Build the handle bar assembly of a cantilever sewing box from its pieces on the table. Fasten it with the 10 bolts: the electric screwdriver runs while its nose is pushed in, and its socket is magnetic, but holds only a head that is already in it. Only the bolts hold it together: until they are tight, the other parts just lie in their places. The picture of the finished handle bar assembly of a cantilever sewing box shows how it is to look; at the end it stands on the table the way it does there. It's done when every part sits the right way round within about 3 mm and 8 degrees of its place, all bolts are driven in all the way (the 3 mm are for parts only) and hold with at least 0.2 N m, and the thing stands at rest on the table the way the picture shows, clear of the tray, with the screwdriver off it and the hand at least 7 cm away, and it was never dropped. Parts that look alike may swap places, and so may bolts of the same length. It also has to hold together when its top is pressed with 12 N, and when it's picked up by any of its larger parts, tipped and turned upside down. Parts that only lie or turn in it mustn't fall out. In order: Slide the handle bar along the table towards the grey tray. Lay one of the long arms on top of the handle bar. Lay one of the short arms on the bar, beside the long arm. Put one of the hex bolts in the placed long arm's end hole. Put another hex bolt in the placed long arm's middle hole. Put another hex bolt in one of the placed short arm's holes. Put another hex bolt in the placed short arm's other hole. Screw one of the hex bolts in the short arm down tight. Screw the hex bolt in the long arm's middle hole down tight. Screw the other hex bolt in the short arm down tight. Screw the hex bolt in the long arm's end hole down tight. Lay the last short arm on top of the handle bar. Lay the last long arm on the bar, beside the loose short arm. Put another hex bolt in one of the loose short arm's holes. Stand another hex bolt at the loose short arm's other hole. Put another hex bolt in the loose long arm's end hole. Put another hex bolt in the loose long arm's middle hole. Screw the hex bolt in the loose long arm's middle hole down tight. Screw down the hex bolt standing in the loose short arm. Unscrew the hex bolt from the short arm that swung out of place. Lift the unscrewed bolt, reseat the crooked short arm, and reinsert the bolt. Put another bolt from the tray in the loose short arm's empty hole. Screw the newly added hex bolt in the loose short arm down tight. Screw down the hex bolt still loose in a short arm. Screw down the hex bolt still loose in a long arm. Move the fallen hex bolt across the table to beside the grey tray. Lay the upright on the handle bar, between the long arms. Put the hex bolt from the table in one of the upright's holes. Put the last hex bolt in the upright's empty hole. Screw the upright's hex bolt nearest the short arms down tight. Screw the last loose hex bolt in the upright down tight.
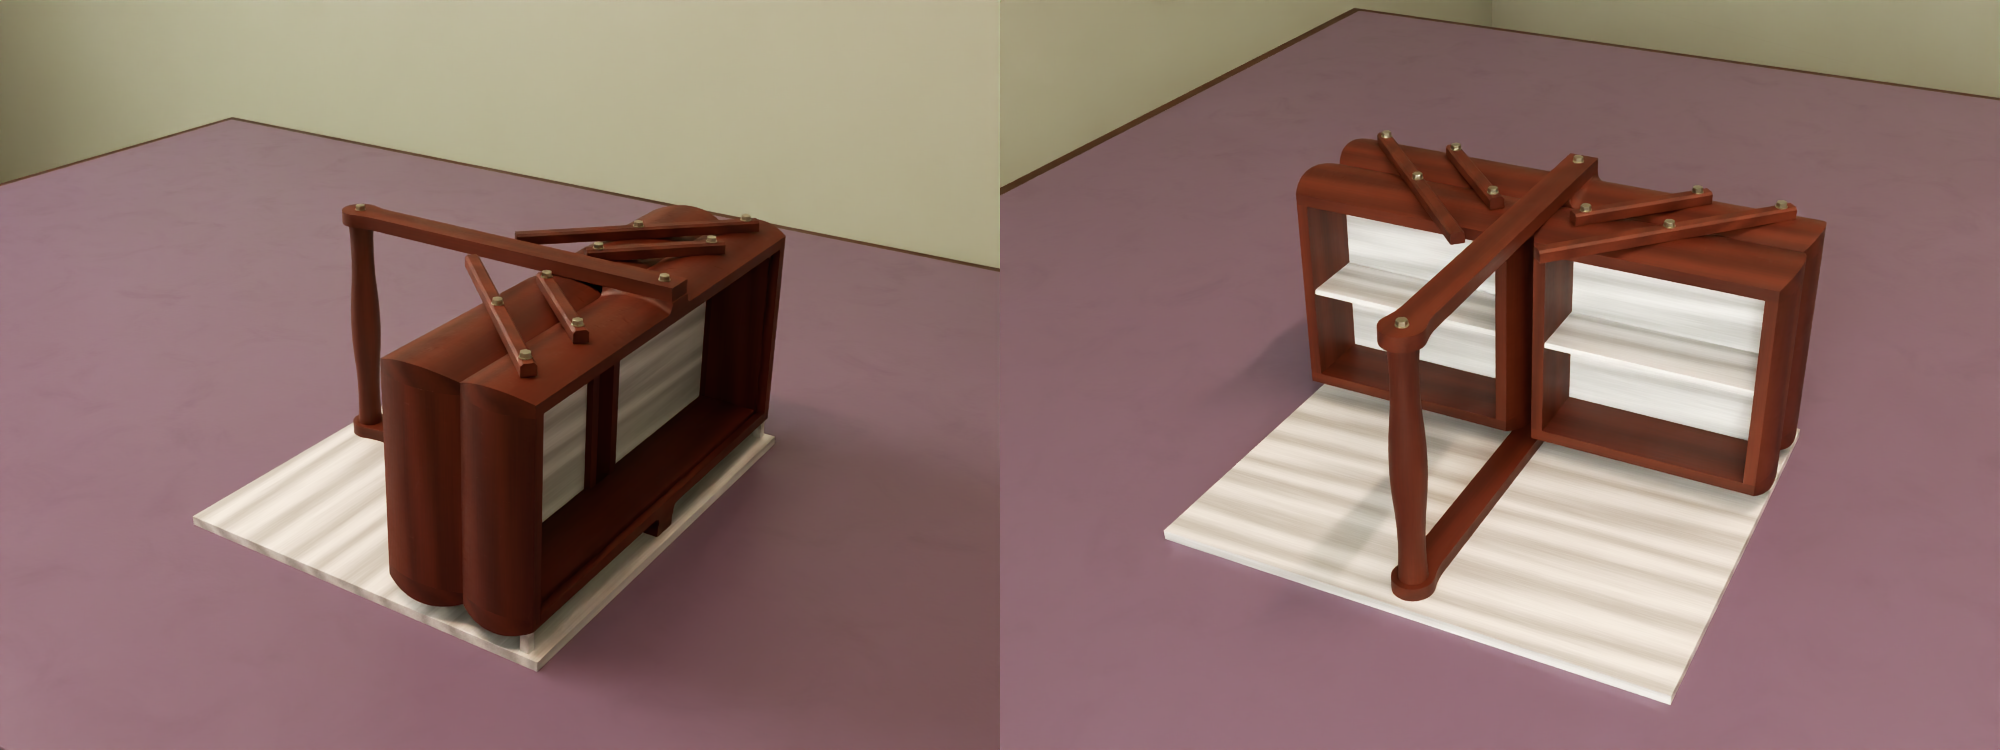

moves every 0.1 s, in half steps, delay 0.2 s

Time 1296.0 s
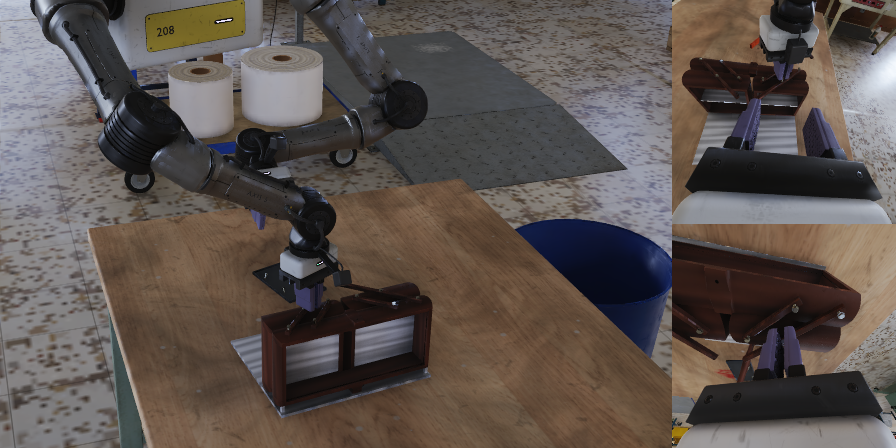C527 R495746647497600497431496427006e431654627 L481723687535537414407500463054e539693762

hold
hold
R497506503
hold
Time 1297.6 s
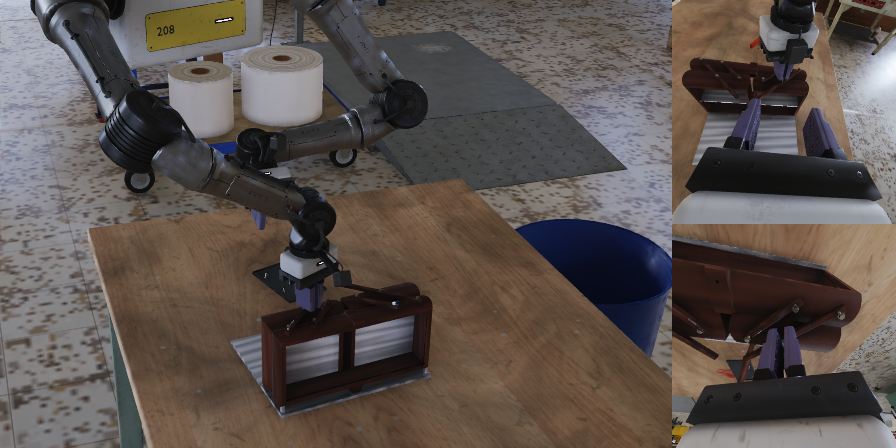C527 R495746647497600498431496427006e431654627 L481723687535537414407500463054e539692762

hold
R493518502
hold
hold
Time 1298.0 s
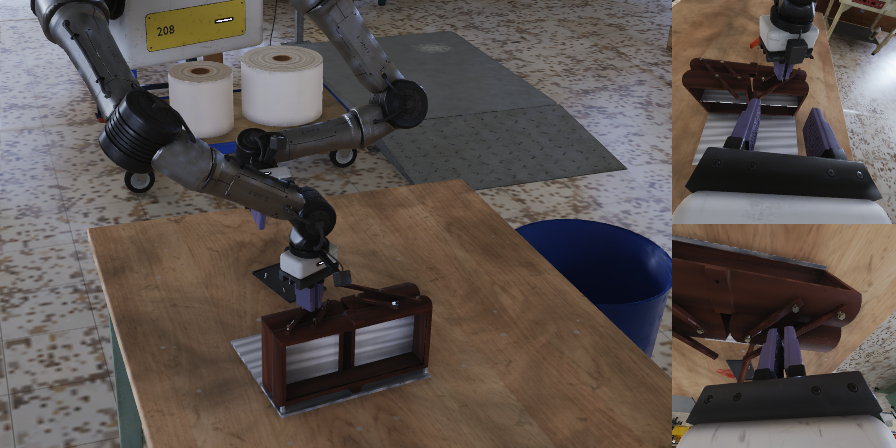C527 R495746647497600498431496427006e431654627 L481723687535537414407500463054e539692762

R490518502500498500500
R493518505500480500500
R496518507499458502500
R495518509499446502500
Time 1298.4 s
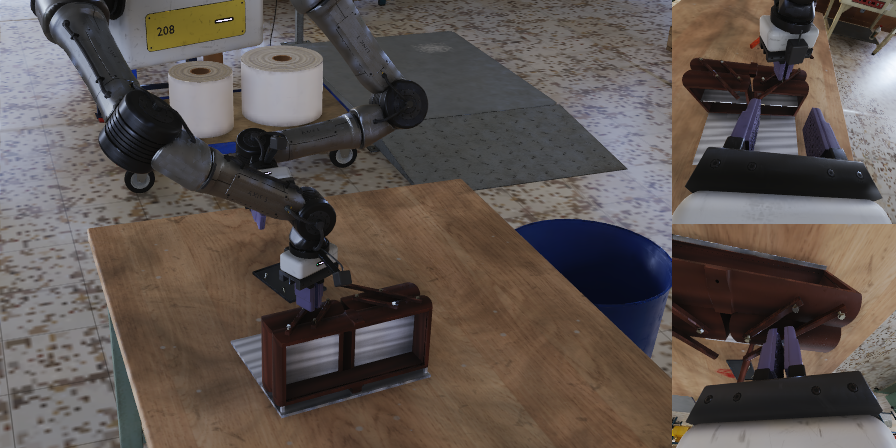C527 R495746647497600498436497423006e431654627 L481723687535537414407500463054e539692762

R494518510498444499500
R494518510498444499500
R492518509500444500500e510498504
R491518508502444501500
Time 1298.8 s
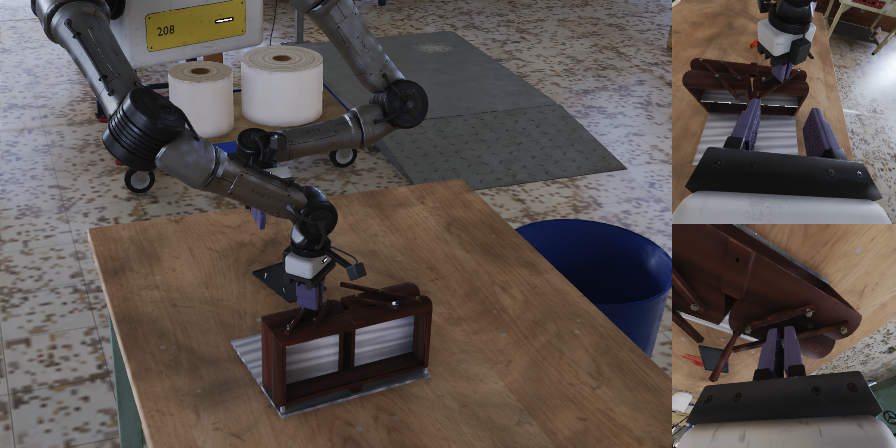C527 R496746648499600496471496404006e433652627 L481723687535537414407500463054e539692762

R492518506500444500500
R492518506500444500500
R492518506500446500500
R492518506499466502500
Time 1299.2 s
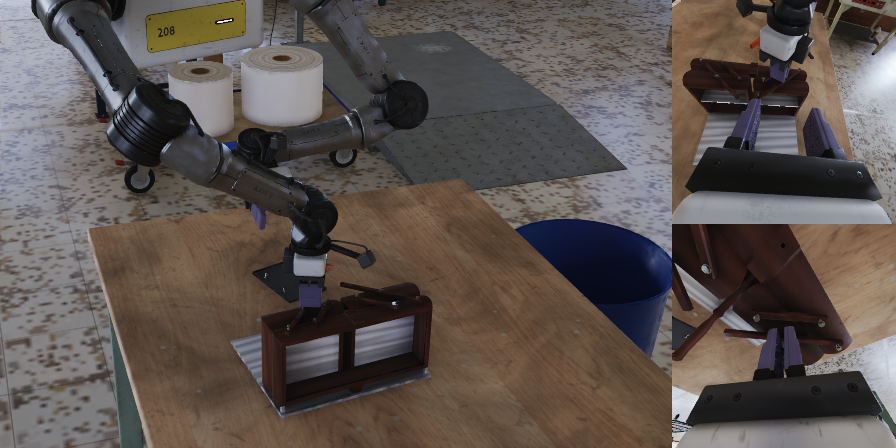C527 R497746648500600496507496400006e435651628 L481723687535537414407500463054e539693762

R490518505500492500500
R493518499500538500500
R492518493500584500500e492518503
R491518492500606500500
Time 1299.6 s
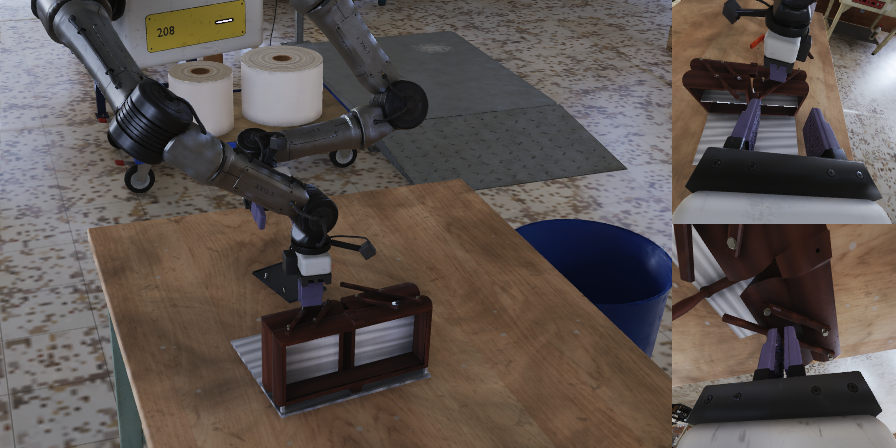C527 R497746648500600495515495401006e435651628 L481723687535537414407500463054e539693762

R488518492500610500500
R485518492500612500500e481522497
R484518494500612500500
R483518495500612500500
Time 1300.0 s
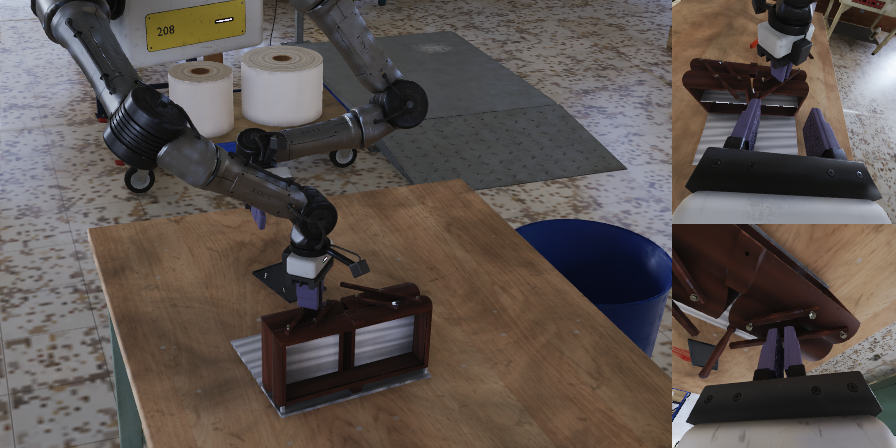C527 R495746647498600497448496415006e432653627 L481723687535537414407500463054e539693762

R483518498500612500500
R482518500500612500500e480524501
R482518503500610503500
R482518505500610503500
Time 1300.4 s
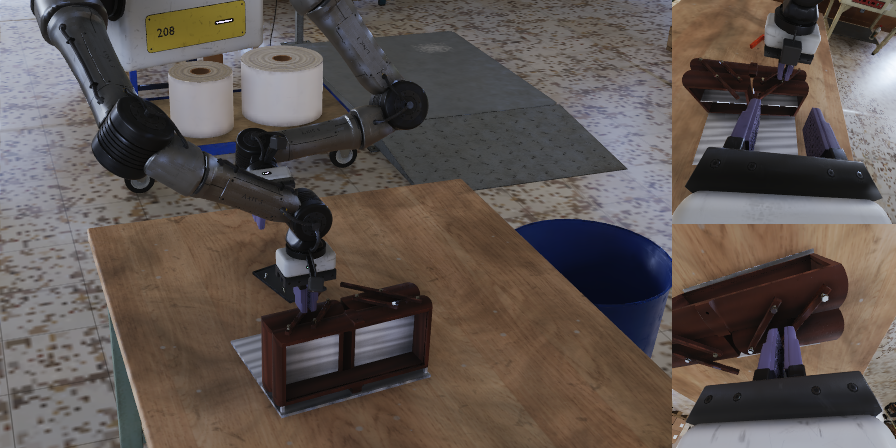C527 R493746647497600501400497492006e427657626 L481723687535537414407500463054e539693762

R484518510499612502500
R484518512499612502500e481530507
R485518514502612501500
R487518515502612501500
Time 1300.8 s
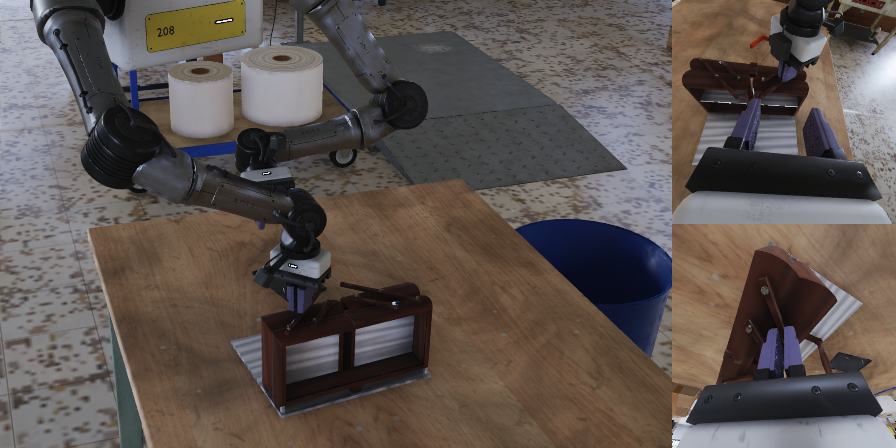C527 R492746649498600503426497568006e422662626 L481723687535537414407500463054e539693762

R490518515500612503500e487532515
R492518515500612503500
R494516516502612501500
R497516516502612501500
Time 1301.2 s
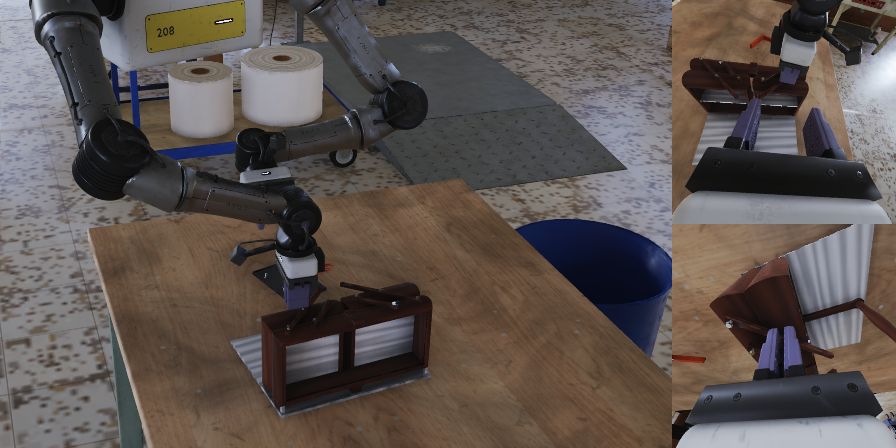C527 R492746651501600504490496599006e418667628 L481723687535537414407500463054e539693762

R498516514503612503500e493534523
R501516511503612503500
R502516510502610501500
R503516508502612501500
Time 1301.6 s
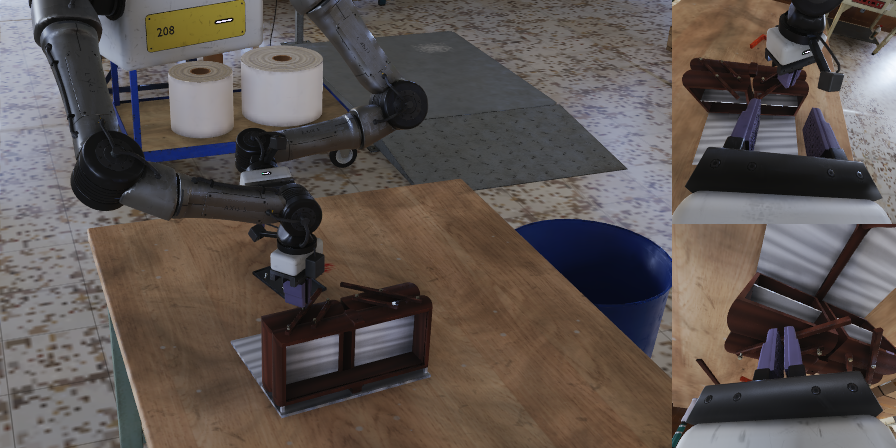C527 R494746652505600502574495567006e416674632 L481723687535537414407500463054e539692762

R505516507503612503500e500536530
R506516505503612503500
R506518502502612501500
R504518501503612500500e498532533
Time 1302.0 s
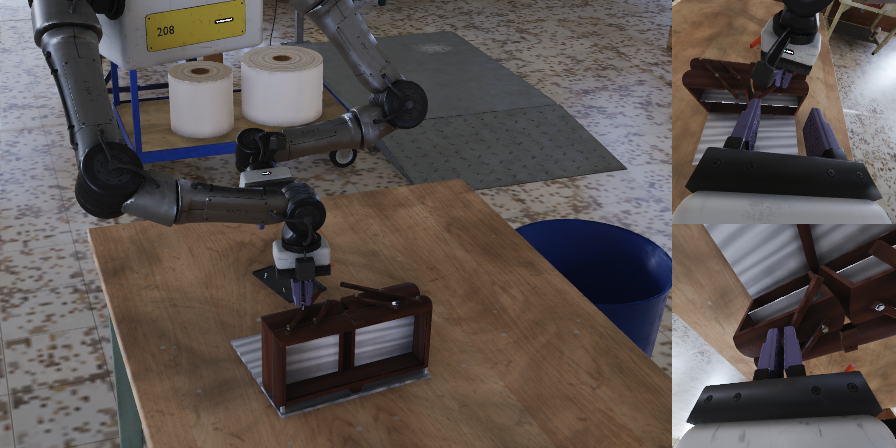C527 R496746651505600498599495490006e416681638 L481723687535537414407500463054e539693762

R504518498503612500500
R503516497503612500500
R501516496501606498500e495542549
R498516499500570500500
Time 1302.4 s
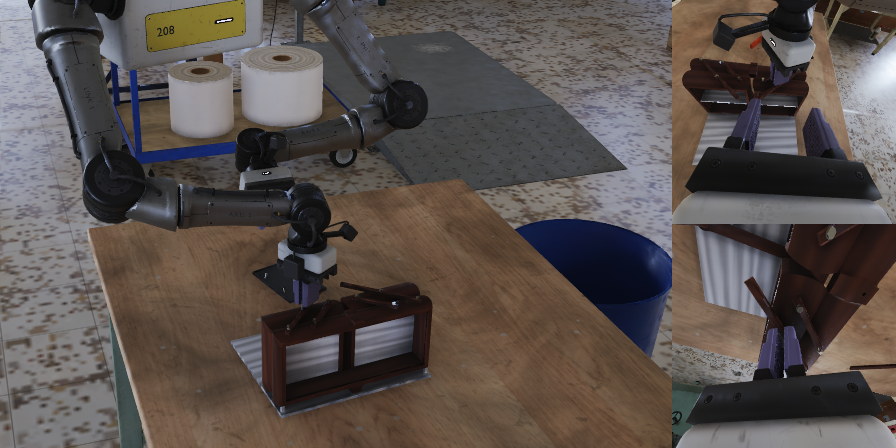C527 R497746649502600496560495420006e416687645 L481723687535537414407500463054e539693762

R496516502500528500500
hold
hold
hold
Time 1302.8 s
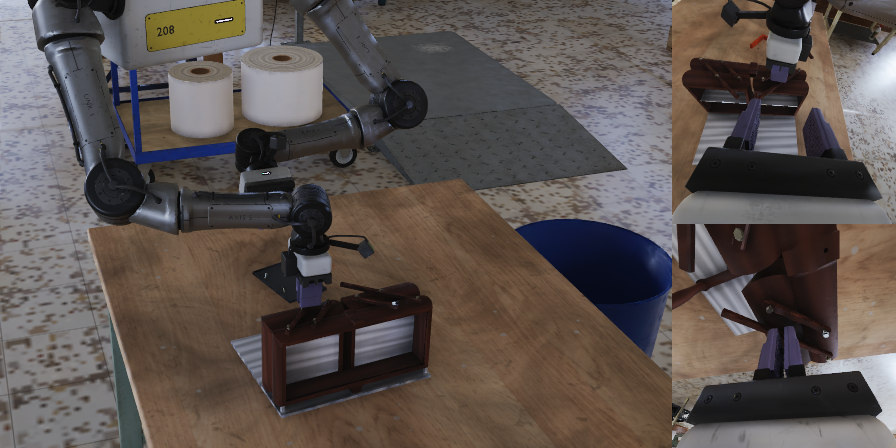C527 R497746649501600495533495406006e415691649 L481723687535537414407500463054e539692762

Re496510510
R496514502
R496512502e495512514
R496510502
R497508503e498512517
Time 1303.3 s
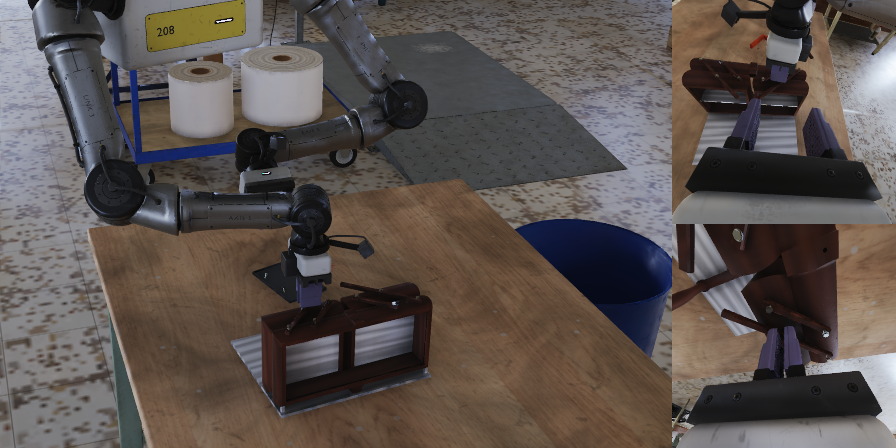C527 R497746649501600495533495406006e415692650 L481723687535537414407500463054e539693762

R499506502
R499502502e500512516
R500500500
R500498500e499508513
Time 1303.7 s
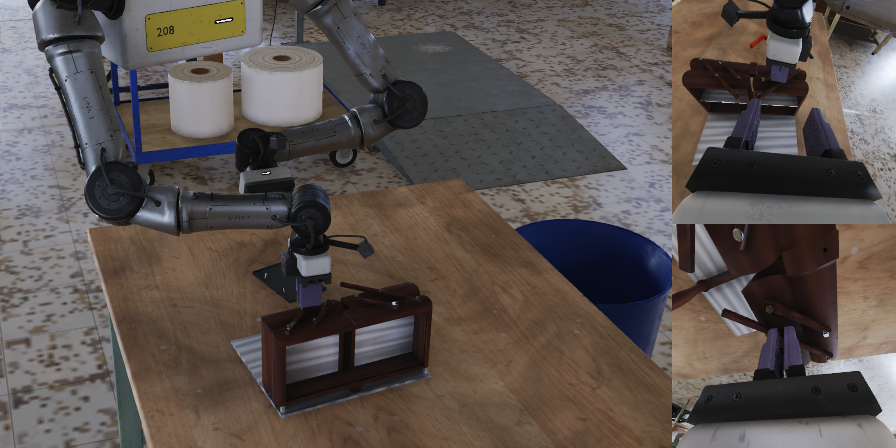C527 R496746649501600495533495406006e415694653 L481723687535537414407500463054e539693762

R501496498
hold
R501498498
hold
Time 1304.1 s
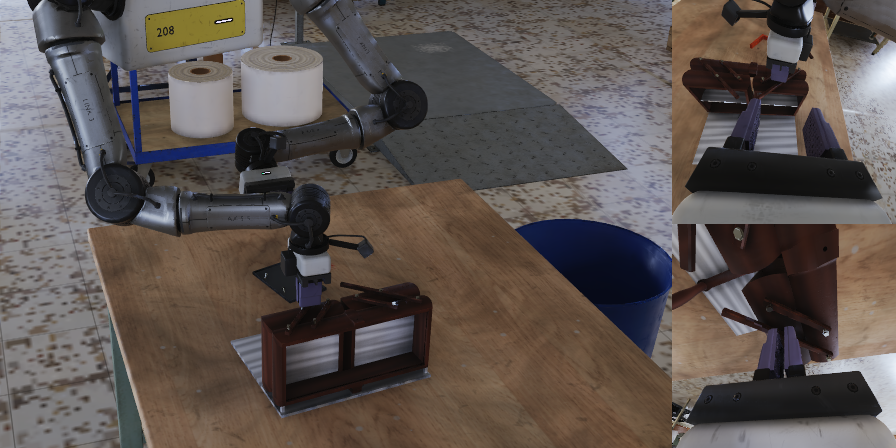C527 R496746649501600496533496406006e415695655 L481723687535537414407500463054e539693762

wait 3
R500498500
hold
R500498500
hold
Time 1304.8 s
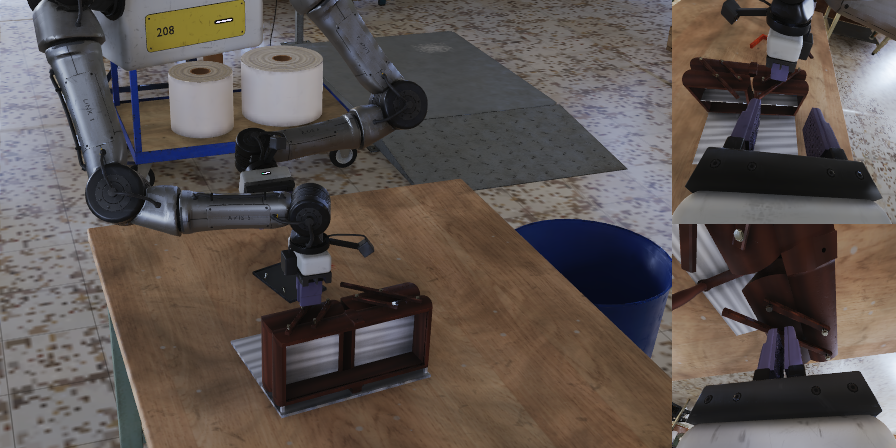C527 R497745649501600496533495406006e415695655 L481723687535537414407500463054e539693762

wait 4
R500502500
R500504500
R500504500
R500504500
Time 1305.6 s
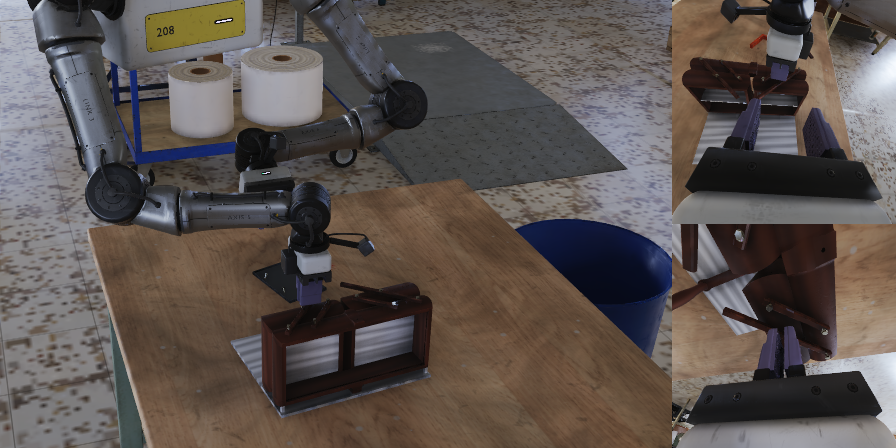C527 R497745649501600495532495406006e415695655 L481723687535537414407500463054e539693762

R500504500
R500504500
R500504500
hold
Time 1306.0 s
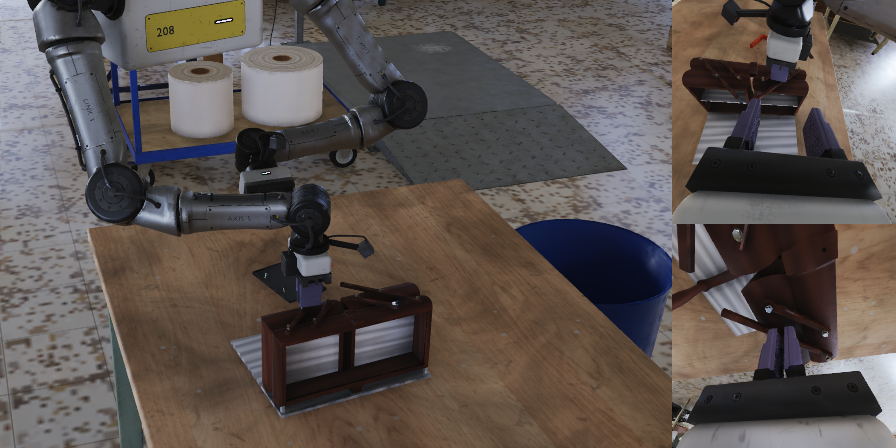C527 R497746649501600496533495406006e415695655 L481723687535537414407500463054e539693762

R499504502
hold
hold
hold
hold
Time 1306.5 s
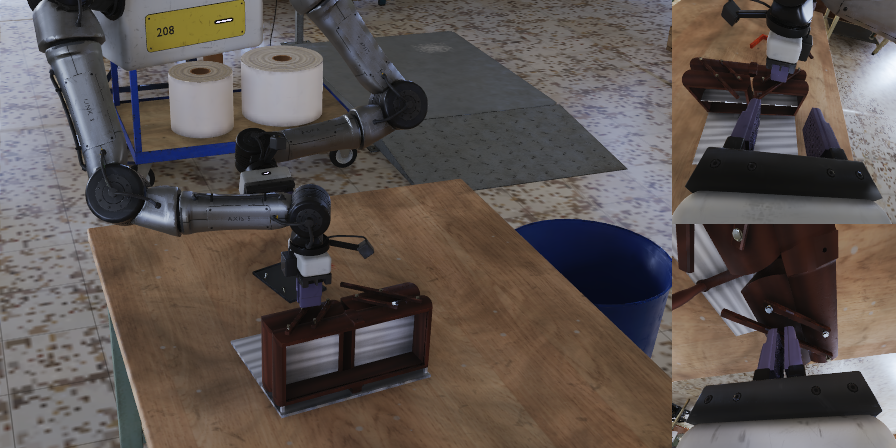C527 R497746649501600495533495406006e415695655 L481723687535537414407500463054e539693762

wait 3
R498504506500472500500
R496504510502438501500
R495504509502420501500
R493504508503416500500e494480468
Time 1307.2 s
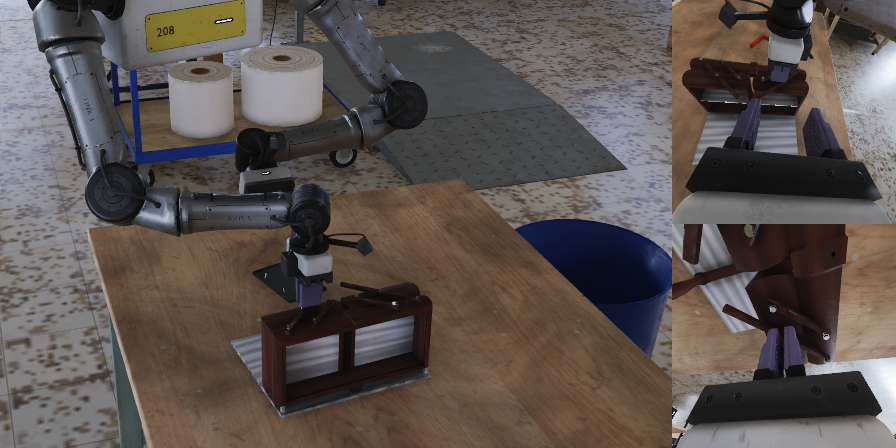C527 R497746649502600495552495415006e415694653 L481723687535537414407500463054e539693762

R491504508501416498500
R489504506500416500500
R489504504502414501500
R489504504502418501500e498476469
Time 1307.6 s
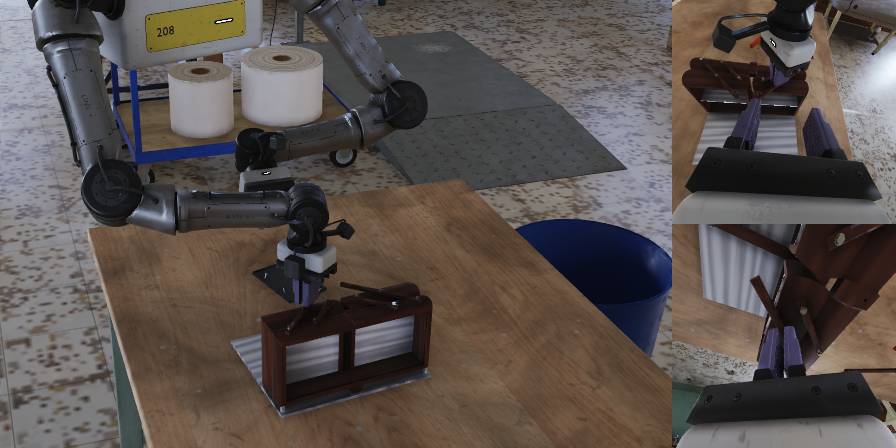C527 R496746651504600497592495462006e414690647 L481723687535537414407500463054e539693762

R492504501500444500500
hold
hold
hold
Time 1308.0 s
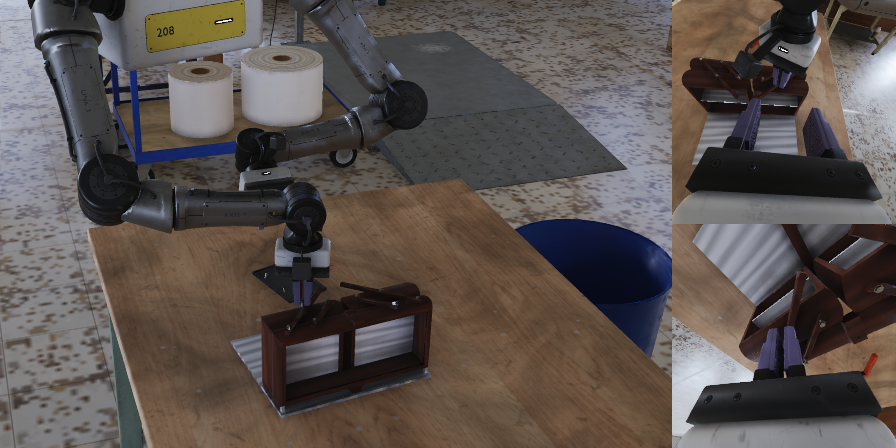C527 R496746652505600499600495501006e413687642 L481723687535537414407500463054e539693762

hold
R496502502502486501500
R494502500502454501500
R491502498500428500500
R491502498500418500500
